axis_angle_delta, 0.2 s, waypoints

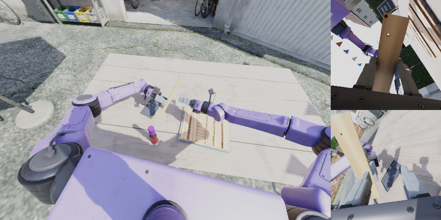R 514 -7 931, 40 86 -32, 54 -50 -68, 58. L 482 93 924, -42 -91 0, 64 -30 -71, 37. Base. Camera 116 15 1467, 49 11 -86, 22 -97 0

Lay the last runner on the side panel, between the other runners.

right position: -1.5 -0.5 3.5; rotation: 0.90 -0.44 0.00 13.5
left position: 0.0 0.0 0.0; gripper: 2.7
base: 0.0 0.0 0.0
